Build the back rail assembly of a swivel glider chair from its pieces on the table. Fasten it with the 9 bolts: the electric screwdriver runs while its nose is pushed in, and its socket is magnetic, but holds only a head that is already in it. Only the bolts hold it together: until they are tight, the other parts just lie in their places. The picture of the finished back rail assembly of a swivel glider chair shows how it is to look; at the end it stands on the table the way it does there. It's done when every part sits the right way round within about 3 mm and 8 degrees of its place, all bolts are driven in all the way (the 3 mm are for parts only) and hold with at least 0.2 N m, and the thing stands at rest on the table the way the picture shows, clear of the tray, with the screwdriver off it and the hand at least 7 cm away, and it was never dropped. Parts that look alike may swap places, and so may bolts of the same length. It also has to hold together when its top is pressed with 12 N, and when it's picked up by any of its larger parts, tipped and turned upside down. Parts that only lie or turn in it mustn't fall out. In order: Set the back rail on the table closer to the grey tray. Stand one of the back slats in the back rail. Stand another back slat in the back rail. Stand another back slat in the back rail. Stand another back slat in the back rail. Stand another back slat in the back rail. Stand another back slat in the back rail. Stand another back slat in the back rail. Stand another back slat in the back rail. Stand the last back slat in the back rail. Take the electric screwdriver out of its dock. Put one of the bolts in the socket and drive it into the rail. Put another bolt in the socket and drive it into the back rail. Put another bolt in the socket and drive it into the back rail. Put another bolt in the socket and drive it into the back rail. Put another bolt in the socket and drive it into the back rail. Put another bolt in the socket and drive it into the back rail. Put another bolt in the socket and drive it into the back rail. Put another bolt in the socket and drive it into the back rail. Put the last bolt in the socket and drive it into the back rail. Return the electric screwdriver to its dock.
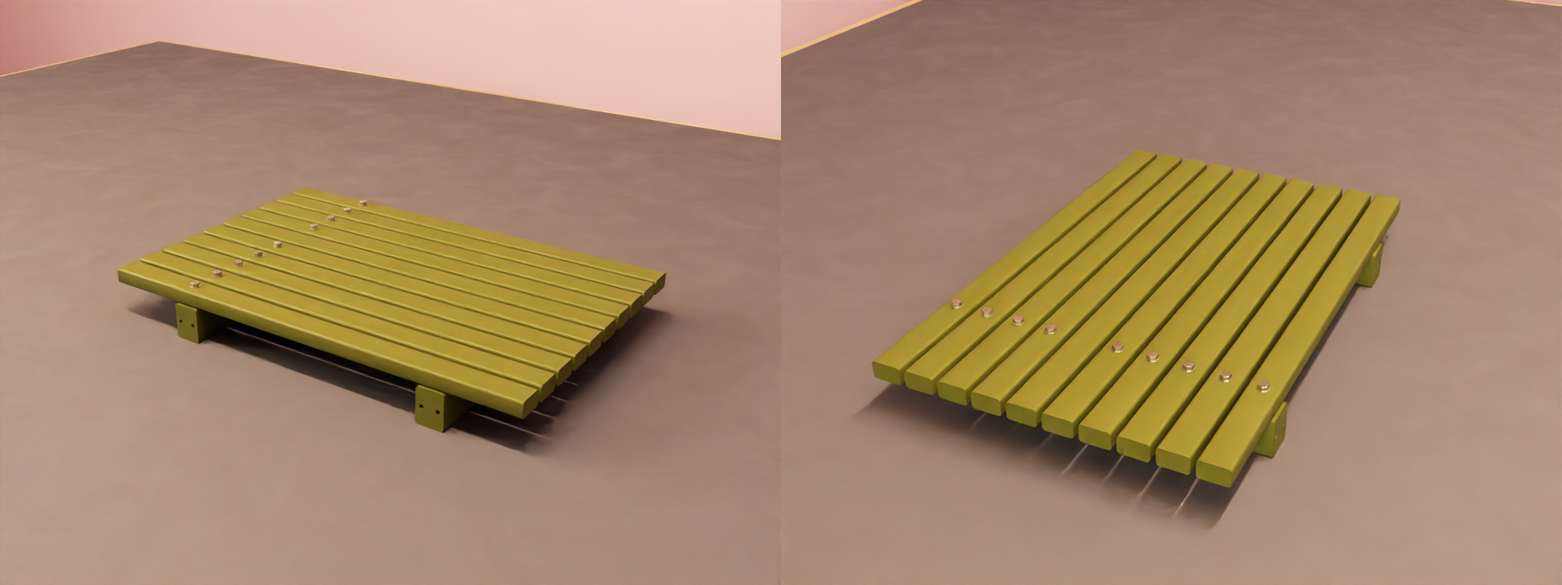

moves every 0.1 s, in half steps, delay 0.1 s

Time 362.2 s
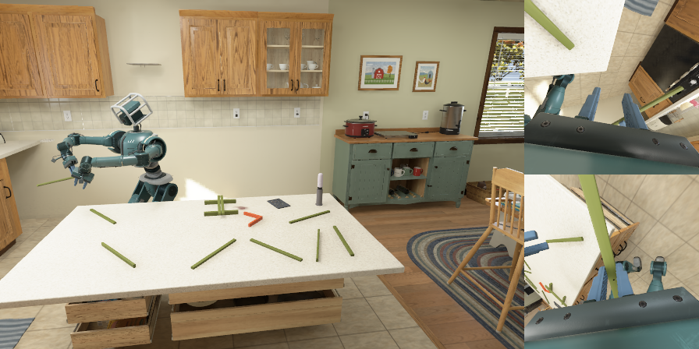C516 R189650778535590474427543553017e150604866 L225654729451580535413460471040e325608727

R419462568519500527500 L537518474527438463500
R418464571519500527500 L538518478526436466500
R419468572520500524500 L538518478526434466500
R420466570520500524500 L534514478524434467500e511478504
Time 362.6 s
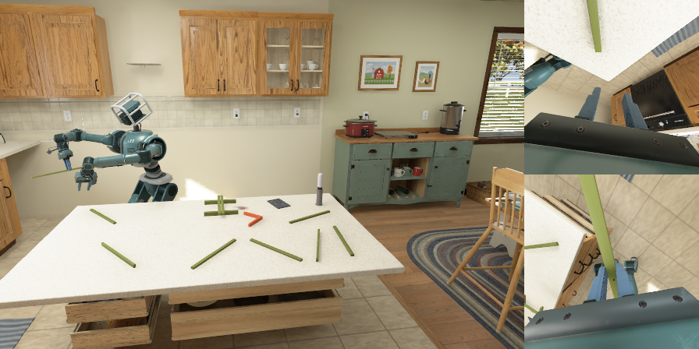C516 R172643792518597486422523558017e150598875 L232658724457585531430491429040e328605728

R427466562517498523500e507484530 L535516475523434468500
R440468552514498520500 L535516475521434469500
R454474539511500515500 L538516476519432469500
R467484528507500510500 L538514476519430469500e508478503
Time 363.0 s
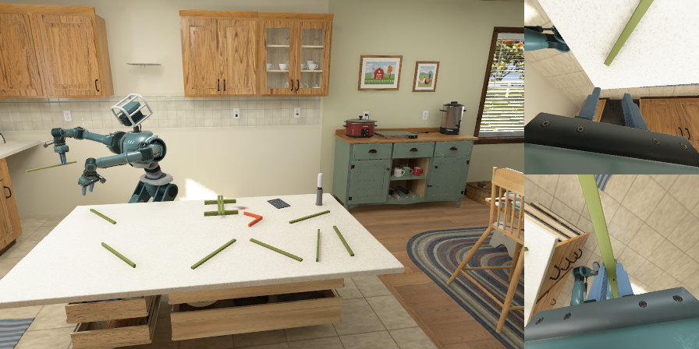C516 R158636805503600497419504559017e152596880 L240662719464590526473517405040e330602729

R482492517505500506500 L536512477517430470500
R493496508 L536512477516430473500
R498500501 L538514476514430474500
L539514475513428474500
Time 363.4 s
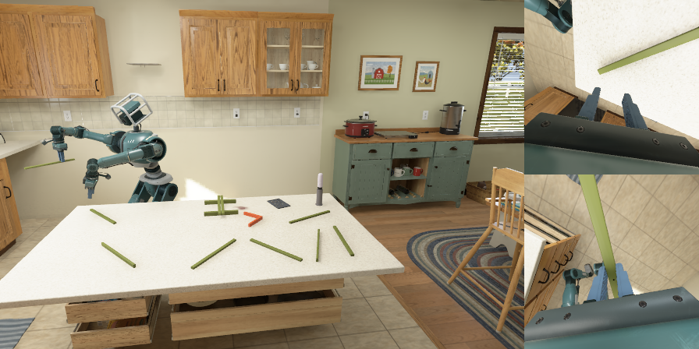C516 R154634808499600501419499559017e152595881 L248664714472594521528529408040e332598729

L538512476511428475500
L536512477511426475500e504482505
L536512477510426478500
L536514477508426479500
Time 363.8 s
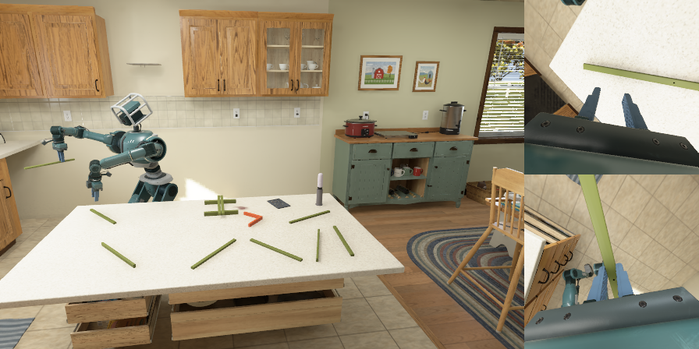C516 R154634808499600500419499559017e152595881 L256667709479597516575526439040e334595730

L538516476506426480500
L535516475504426480500e507504501
L533516476502426481500
L534516478501424482500e510514498
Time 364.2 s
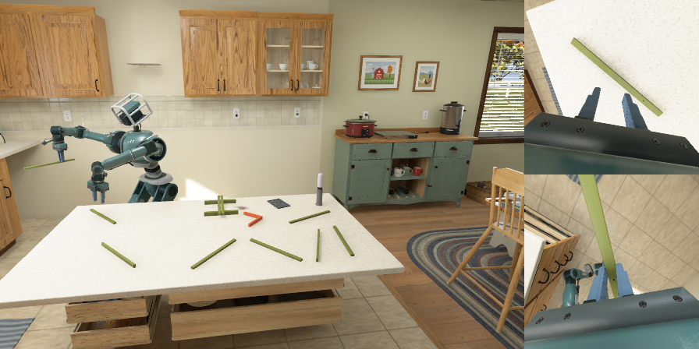C516 R154634808499600500419499559017e152596881 L263670704486599510598515488040e335595731

L535514480499424483500
L537518481500424485500
L537520479498424486500e512514501
L535522475497426488500
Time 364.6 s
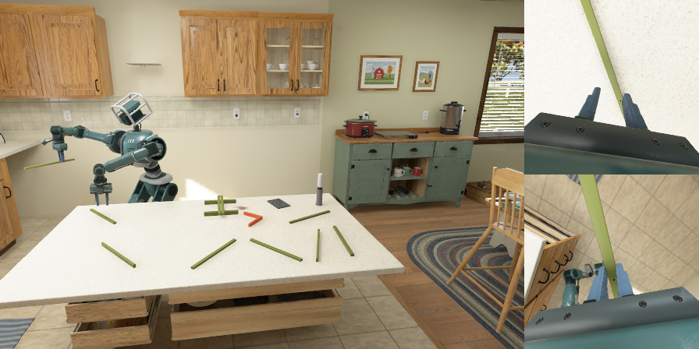C516 R154634808499600500419499559017e152595881 L271674699494600504591503542040e338597731

L530532480496438491500
L521542488497456493500
L513544494498474495500e498522496
L505536498
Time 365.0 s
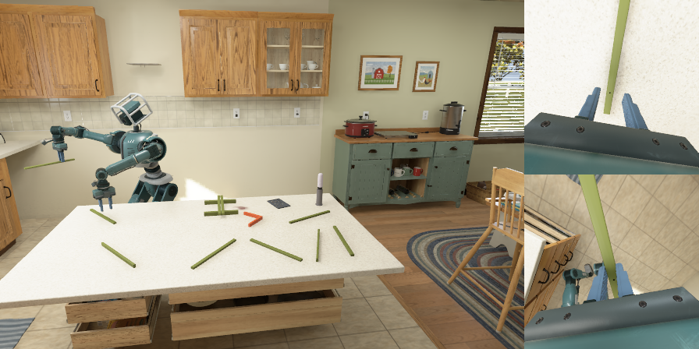C516 R154634808499600500419499559017e152595881 L277681696500600501567499574040e338601730

L504522498
L500510500500500500500
hold
hold
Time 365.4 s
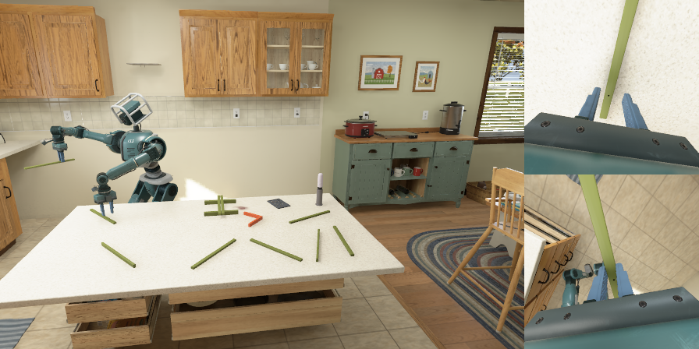C516 R154634808499600500419499559017e152595881 L277685695501600500565499576040e337603730

hold
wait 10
L500504500
L500514500
L497524499
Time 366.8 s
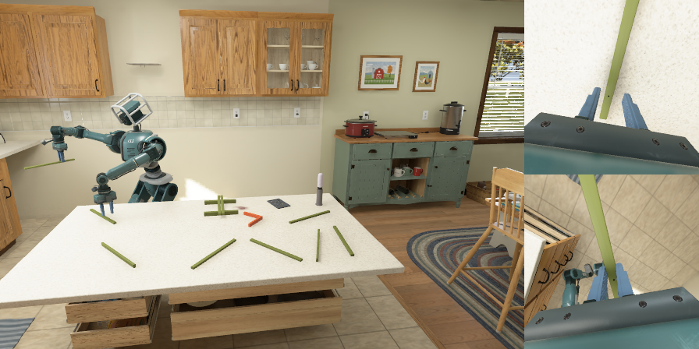C516 R154634808499600500419499559017e152595881 L277686696501600501565499576040e337603730

L497530499
L499530498
L499524498
L499518498
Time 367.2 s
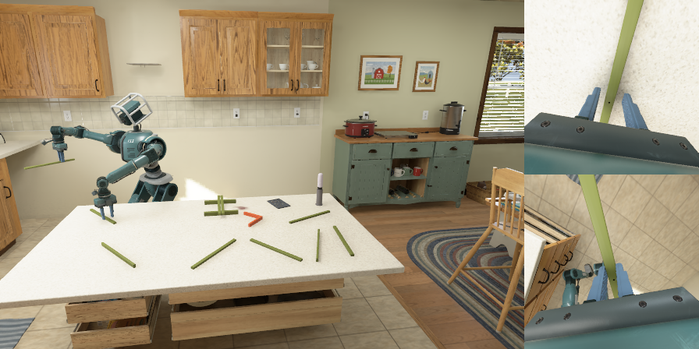C516 R154634808499600500419499559017e152595881 L277692695501600501565499576040e335606729

L500508500498502501500
hold
hold
L500500500500500500460
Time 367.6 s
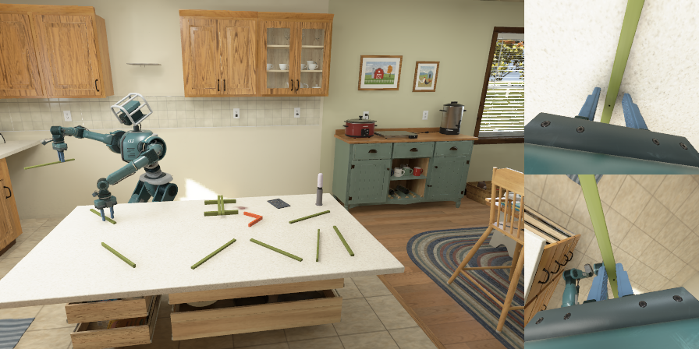C516 R154634808499600500419499559017e152595881 L277693695501600500566500575040e335606729

hold
hold
hold
hold
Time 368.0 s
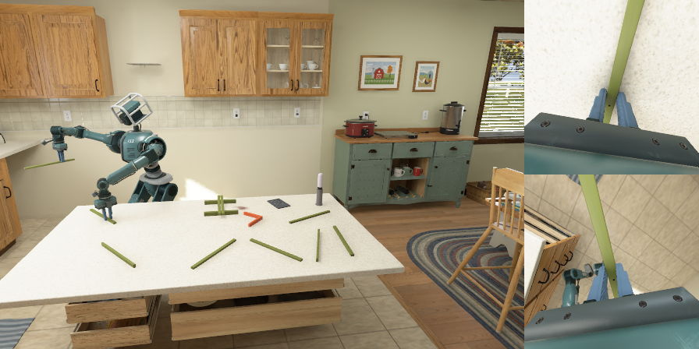C516 R154634808499600500419499559017e152595881 L277693695501600500566500575017e335606729

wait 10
L500496500
L498482501
L499464503500506500500
L499448507501530502500
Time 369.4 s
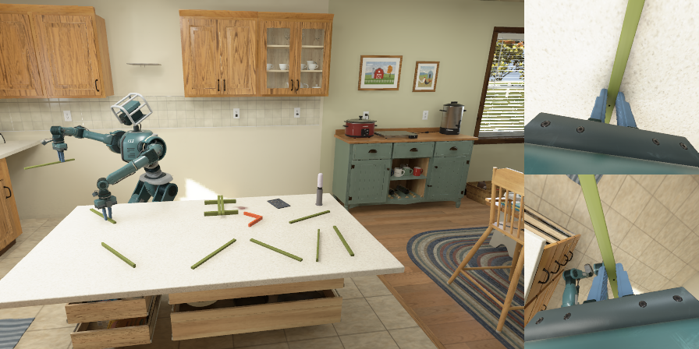C516 R154634808499600500419499559017e152595881 L276691695501600500566500575017e336605729

L501442511503554501500
L501450511502568499500
L502460510500576500500
L503466512500580500500
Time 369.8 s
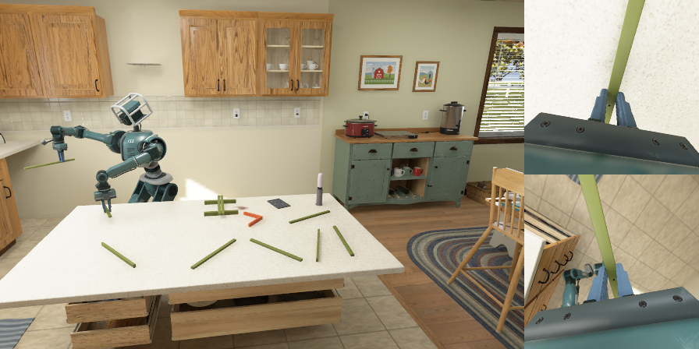C516 R154634808499600500419499559017e152595881 L277680697500600500590499543017e340602730

L501466513500580500500
L501468511500580500500
L502470510500580500500
L503470512500580500500e510488507
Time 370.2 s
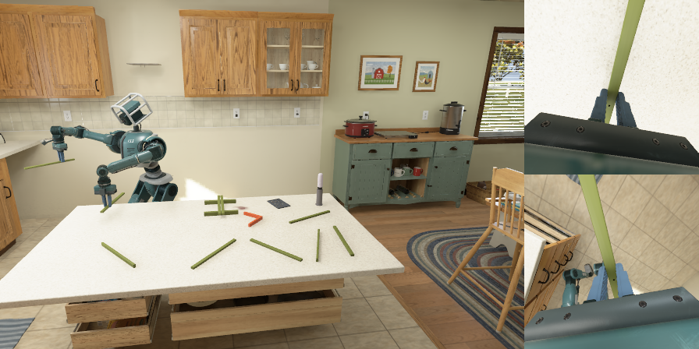C516 R154634808499600500419499559017e152595881 L277673700500600500599500485017e343601731

L503470512500580500500
L503470512502580499500
L503470512502580499500
L504472514500580500500
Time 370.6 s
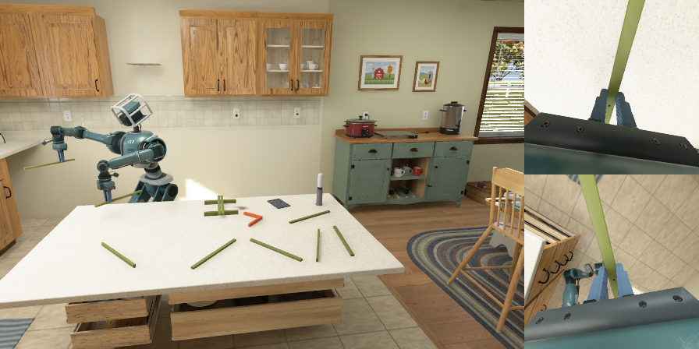C516 R154634808499600500419499559017e152596881 L277667702500600500574500433017e345599733

L503472512500580500500
L503470512500580500500e508490503
L503470512502580499500
L501468513500580500500
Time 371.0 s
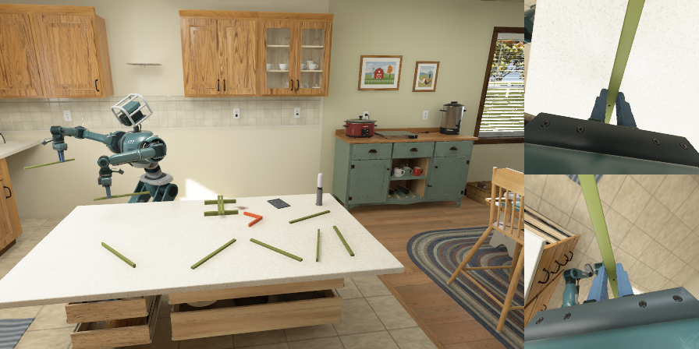C516 R154634808499600501419499559017e152595881 L278660705500600500523500403017e347597734

L502470514500580500500
L502470514500580500500
L501472513502580499500e504490505
L501472513502580499500
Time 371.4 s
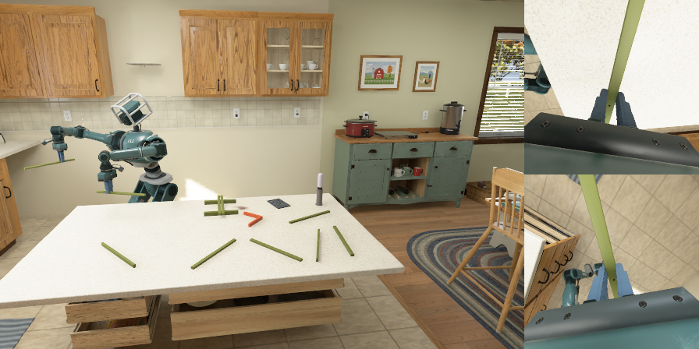C516 R154634808499600500419499559017e152595881 L279654708500600500465500406017e349597734

L501470513500580500500
L501470513500580500500
L503472512499580498500
L501472513499580498500
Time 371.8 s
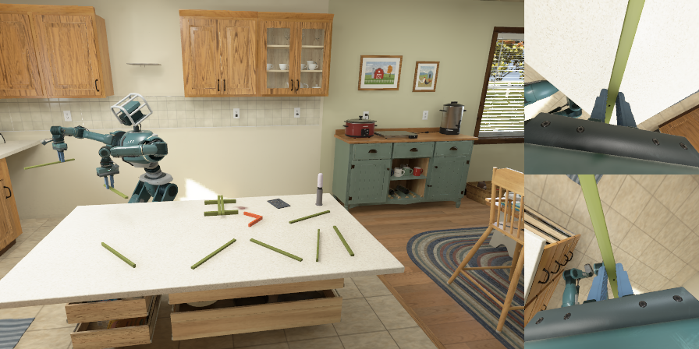C516 R154634808499600500419499559017e152595881 L279648710500600501419500442017e350596735

L502472514500580500500e504490505
L502470514500580500500
L502472514500580500500
L502472514500580500500
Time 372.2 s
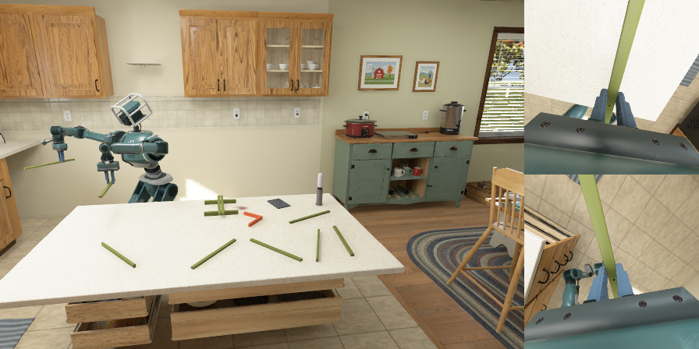C516 R154634808499600500419499559017e152595881 L279642713500600500400500497017e351594736

L503474512500574500500
L502478510500564500500
L502482508499552498500e499490503
L500486504499536498500
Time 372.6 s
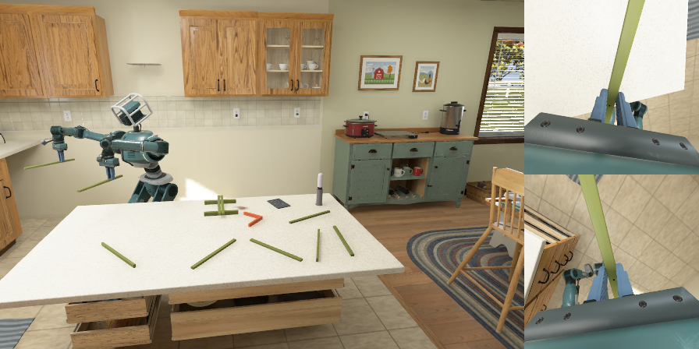C516 R154634808499600500419499559017e152595881 L280637716500600501411500546017e351594736

L499490503500524500500
hold
hold
L500500500500500500500
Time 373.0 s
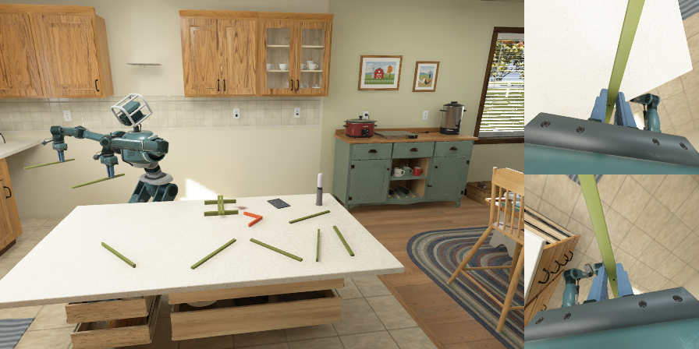C516 R154634808499600500419499559017e152595881 L280635716501600501419500559017e351593736

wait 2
B499501501
B493504510
B481510525
B468516541
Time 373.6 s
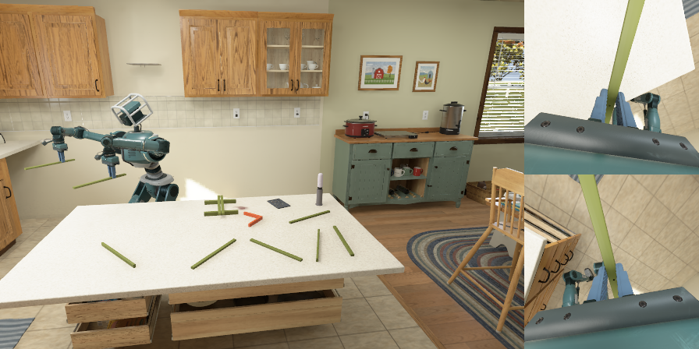C516 R158635805500600501418500557017e154595879 L287636718501600501417501556017e357593740

B458521555
B451524564
B446526570
B445526571
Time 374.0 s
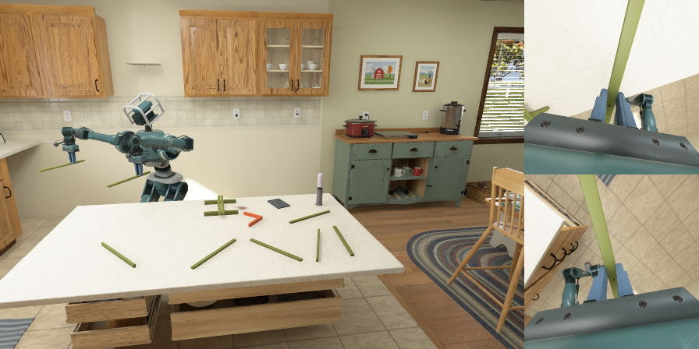C516 R188634795499600501409499541017e170595866 L330636732500600501409500540017e395593767

B449525567
B455522559
B465517547
B476511532
